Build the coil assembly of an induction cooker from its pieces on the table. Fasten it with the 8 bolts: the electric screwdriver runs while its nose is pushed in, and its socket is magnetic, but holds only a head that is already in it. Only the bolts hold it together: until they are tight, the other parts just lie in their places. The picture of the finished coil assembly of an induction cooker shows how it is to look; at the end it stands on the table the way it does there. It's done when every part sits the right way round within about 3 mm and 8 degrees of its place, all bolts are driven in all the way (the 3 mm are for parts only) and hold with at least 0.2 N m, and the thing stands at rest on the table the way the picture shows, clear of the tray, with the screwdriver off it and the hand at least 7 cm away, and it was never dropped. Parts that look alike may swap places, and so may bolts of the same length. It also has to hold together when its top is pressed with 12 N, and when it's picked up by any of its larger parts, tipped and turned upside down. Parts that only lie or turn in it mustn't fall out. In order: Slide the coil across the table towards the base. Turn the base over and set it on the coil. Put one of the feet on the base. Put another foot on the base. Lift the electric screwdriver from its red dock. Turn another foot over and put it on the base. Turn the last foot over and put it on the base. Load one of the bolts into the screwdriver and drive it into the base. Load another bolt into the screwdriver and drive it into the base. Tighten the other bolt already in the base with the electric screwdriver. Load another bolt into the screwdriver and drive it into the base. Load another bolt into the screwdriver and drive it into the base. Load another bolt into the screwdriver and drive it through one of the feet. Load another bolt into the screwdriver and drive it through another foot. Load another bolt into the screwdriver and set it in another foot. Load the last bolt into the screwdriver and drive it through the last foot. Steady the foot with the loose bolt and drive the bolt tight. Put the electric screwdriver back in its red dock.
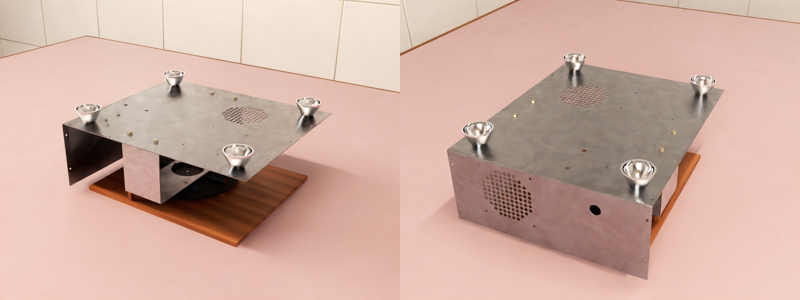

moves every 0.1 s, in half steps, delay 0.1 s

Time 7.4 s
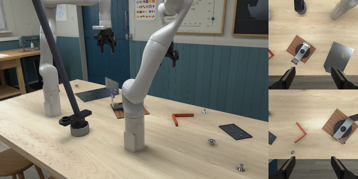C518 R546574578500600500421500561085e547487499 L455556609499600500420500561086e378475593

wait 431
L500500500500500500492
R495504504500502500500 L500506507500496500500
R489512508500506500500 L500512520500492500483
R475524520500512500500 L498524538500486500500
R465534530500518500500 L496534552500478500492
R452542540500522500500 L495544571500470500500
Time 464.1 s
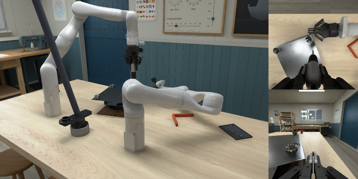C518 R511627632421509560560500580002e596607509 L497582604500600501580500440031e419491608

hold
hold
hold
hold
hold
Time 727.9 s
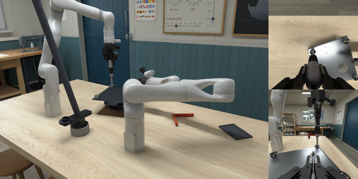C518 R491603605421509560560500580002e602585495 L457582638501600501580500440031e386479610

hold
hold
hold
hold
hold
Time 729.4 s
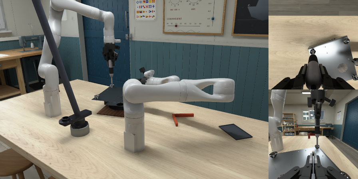C518 R491603605421509560560500580002e602585495 L457581638501600501580500440031e386479610

L499494496
L500494497
L500494497
hold
L500498497
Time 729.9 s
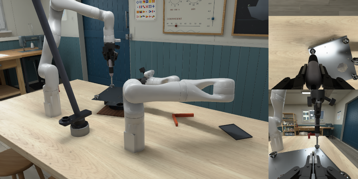C518 R491603605421509560560500580002e602585495 L457581637501600501580500440031e386479610

L500504497
L500508497
L499510498
hold
hold
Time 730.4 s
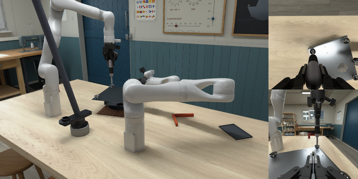C518 R491603605421509560560500580002e602585495 L457581637501600501580500440031e386479610

hold
hold
hold
hold
hold
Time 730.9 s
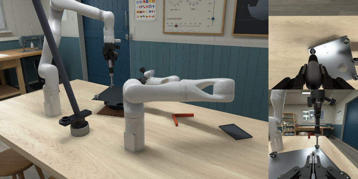C518 R491603605421509560560500580002e602585495 L457581637501600502580500439031e386479610

L499508498
hold
hold
hold
hold
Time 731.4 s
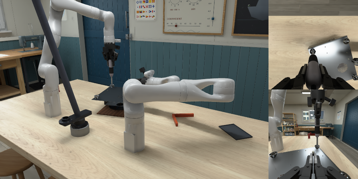C518 R491603605421509560560500580002e602585495 L457581637500600501580500440031e386479610

hold
hold
hold
hold
hold
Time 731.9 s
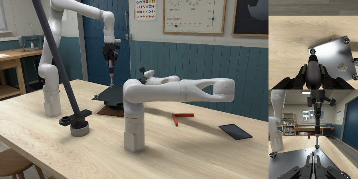C518 R491603605421509560560500580002e602585495 L457581637501600502580501440031e386479610

hold
hold
hold
hold
hold
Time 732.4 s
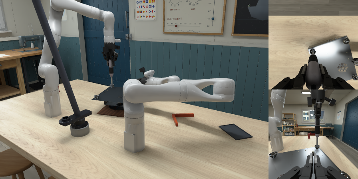C518 R491603605421509560560500580002e602585495 L457581637501600501580500440031e386479610

hold
hold
hold
hold
hold
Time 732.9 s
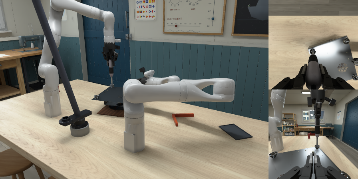C518 R491603605421509560560500580002e602585495 L457581637501600501580500440031e386479610

hold
hold
hold
hold
hold
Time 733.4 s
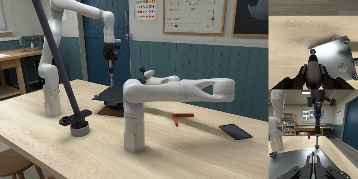C518 R491603605421509560560500580002e602585495 L457581637500600501580501440031e386479610

hold
hold
hold
hold
hold
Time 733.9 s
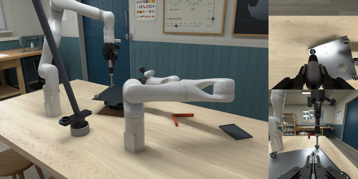C518 R491603605421509560560500580002e602585495 L457581637501600501580500440031e386479610

hold
hold
hold
hold
hold
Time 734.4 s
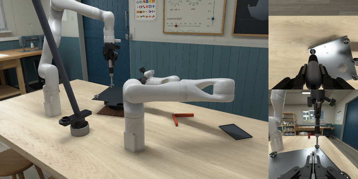C518 R491603605421509560560500580002e602585495 L457581637501600501580500440031e386479610

hold
hold
hold
hold
hold
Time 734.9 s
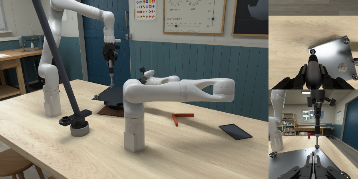C518 R491603605421509560560500580002e602585495 L457581637501600502580501440031e386479610

hold
hold
hold
hold
hold
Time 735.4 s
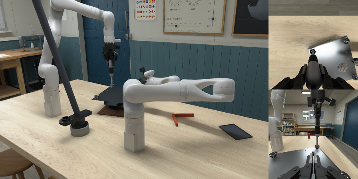C518 R491603605421509560560500580002e602585495 L457581637501600501580500440031e386479610

hold
hold
hold
hold
hold
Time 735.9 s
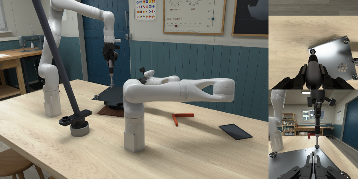C518 R491603605421509560560500580002e602585495 L457581637501600501580500440031e386479610

hold
hold
hold
hold
hold
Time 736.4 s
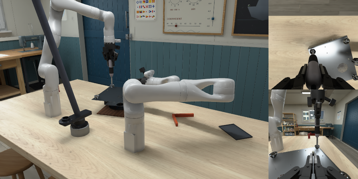C518 R491603605421509560560500580002e602585495 L457581637501600502580500440031e386479610

hold
hold
hold
hold
hold
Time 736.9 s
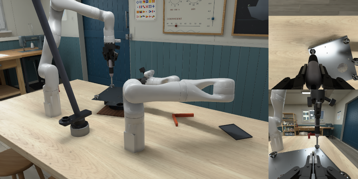C518 R491603605421509560560500580002e602585495 L457581637501600502580500440031e386479610

hold
hold
L499506498
L499504498
L499500498
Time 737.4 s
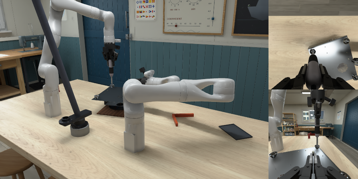C518 R491603605421509560560500580002e602585495 L457581637501600501580500440031e386479610

L499498498
L499496498
L500492500
L500488500
L502486499
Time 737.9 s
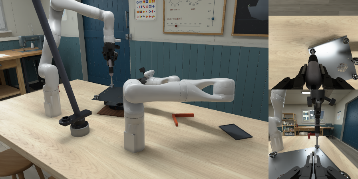C518 R491603605421509560560500580002e602585495 L457581637500600501580500439031e386479610

L502486499
L498492501
hold
hold
L500498500
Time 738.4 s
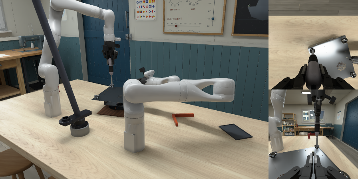C518 R491603605421509560560500580002e602585495 L457579637500600500580500439031e386479610

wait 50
L500494500
L500488500
L500480500
L500474500
L500472500
L500474500
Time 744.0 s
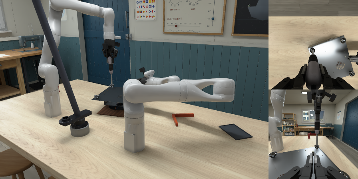C518 R491603605421509560560500580002e602585495 L457574637500600500580500439031e385478609

L500480500
L500488500
L500494500
hold
hold
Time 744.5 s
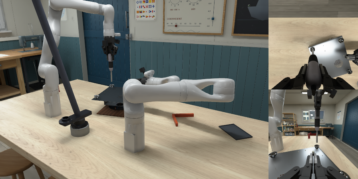C518 R491603605421509560560500580002e602585495 L457571637500600500580500439031e385478608

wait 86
L504492495
L508486487
L517474473
L526466461
L540456446
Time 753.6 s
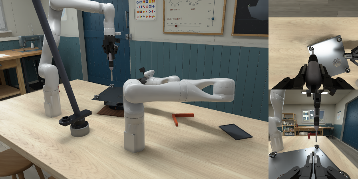C518 R491603605421509560560500580002e602585495 L459567633500600500580500440031e386478607

L546452434
L552454428
L555460426
L553470427
L552478428
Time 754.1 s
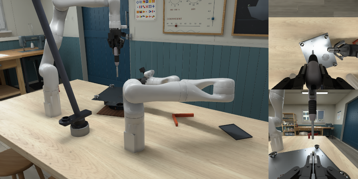C518 R491603605421509560560500580002e602585495 L472556615500600500580500439031e396480605

L547486442e546516502
L541496455
L534502475
L529506489
L523506501
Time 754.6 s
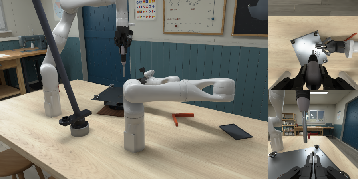C518 R491603605421509560560500580002e602585495 L484554603500600500580500439031e406484606

L518506504
L512506503
L507504503
L504500502
hold
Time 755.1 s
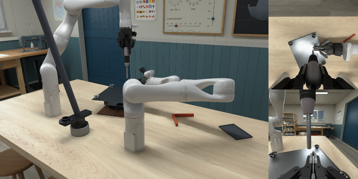C518 R491603605421509560560500580002e602585495 L487556604500600500580500439031e409485606

L500498500
hold
hold
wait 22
L504500502
L505502504
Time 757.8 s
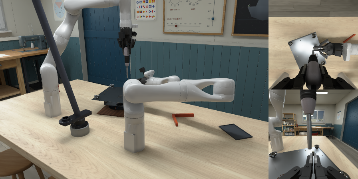C518 R491603605421509560560500580002e602585495 L487556604500600500580500439031e409485606

L509504506
L509504506
L505504504
L501504502
L500502500
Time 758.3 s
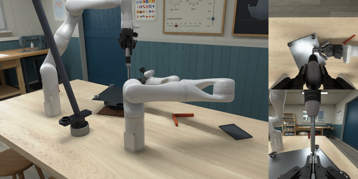C518 R491603605421509560560500580002e602585495 L489558605500600500580500439031e411486607

R500498500 L500502500
L500500500
L500500503
L498502501
hold
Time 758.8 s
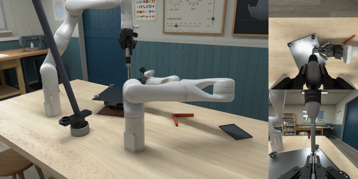C518 R491603605421509560560500580002e602584495 L489558605500600500580500440031e410486607

R500498500501500502500 L500502497
R500498500
L502502499
L501502502
hold
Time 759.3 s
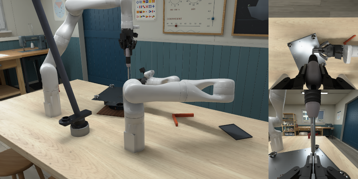C518 R491603605421509560561500580002e602585495 L489558605500600501580500439031e411486607

L500504500
L500506500
L500508500
L502508499
L502510499
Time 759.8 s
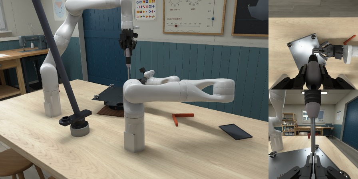C518 R491603605421509560560500580002e602585495 L489558605500600501580501440031e411486607

L502510499
L500510497
hold
hold
L503502500
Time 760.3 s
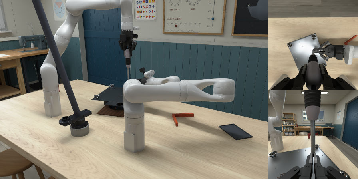C518 R491603605421509560560500580002e602585495 L489559605499600501580501440031e411486607

L502498499
hold
hold
hold
hold
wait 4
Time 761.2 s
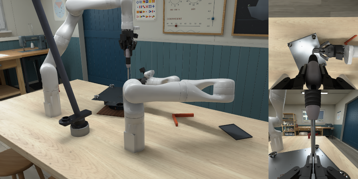C518 R491603605421509560560500580002e602585495 L489559605499600501580501440031e411486607

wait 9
L503500498
L503494498
L500490497
L496484495
R500502500499500498500 L493482493
R501504502495502494500 L490482493
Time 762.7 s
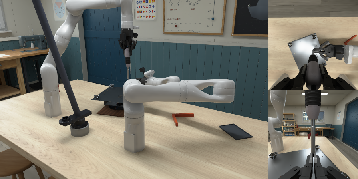C518 R491603605421509560560500580002e602585495 L488557604500600501579500439031e410486606

R500502500494500492500 L490492497
R500500500493500490500 L493500500
R502500499494500492500
R502500499496500495500
hold
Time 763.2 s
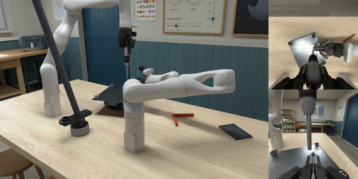C518 R491603604422517560561500580002e602574497 L487556604500600500580500439031e409485606

hold
hold
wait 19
L503500500
L505502504
L506504505
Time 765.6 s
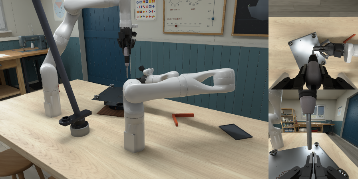C518 R491603605422517560561500579002e602574497 L487556604500600500580500439031e409485606

L509504509
L507504507
L504506505
L500504500
L500502500
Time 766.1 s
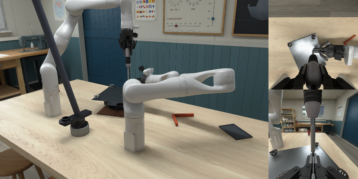C518 R491603605422517560561500579002e602574497 L489558606500600500580500439031e410486607

hold
L498500501
hold
L499498498
L500498497
R498500501500500500514
